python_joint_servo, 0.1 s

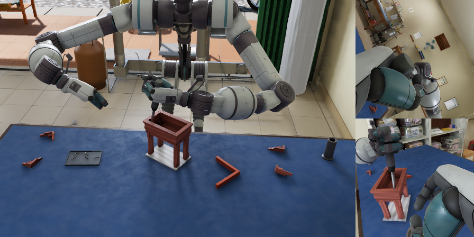R joints 60 70 -29 106 122 -71 -14, 584 -305 1012, -39 47 -79, 69 72 8, 2, tips 24 42 133, 27 75 135, 9 54 93. L joints 71 35 -54 111 141 -35 20, 561 -126 1121, -65 -73 20, -75 66 -1, 0, tips 47 -77 128, 30 -52 81, 8 -50 81. Torso joints 436. Base. Camera 1868 103 1803, -83 -6 -55, -7 100 0
right.servo_j([1.044, 1.227, -0.505, 1.855, 2.126, -1.236, -0.244])
right.gripper.move(0.002)
right.move_thumb(0.024, 0.042, 0.133)
right.move_index(0.027, 0.075, 0.135)
right.move_middle(0.009, 0.054, 0.093)
left.servo_j([1.234, 0.611, -0.943, 1.932, 2.466, -0.605, 0.352])
left.gripper.move(0.000)
left.move_thumb(0.047, -0.077, 0.128)
left.move_index(0.030, -0.052, 0.081)
left.move_middle(0.008, -0.050, 0.081)
torso.move(0.436)
base.move(0.000, 0.000, 0.000)

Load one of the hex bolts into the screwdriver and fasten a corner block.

right.move_thumb(0.025, 0.043, 0.133)
right.move_index(0.027, 0.074, 0.135)
right.move_middle(0.009, 0.054, 0.092)
left.servo_j([1.233, 0.611, -0.940, 1.933, 2.468, -0.606, 0.354])
left.move_thumb(0.046, -0.079, 0.126)
left.move_index(0.031, -0.058, 0.072)
left.move_middle(0.007, -0.057, 0.073)
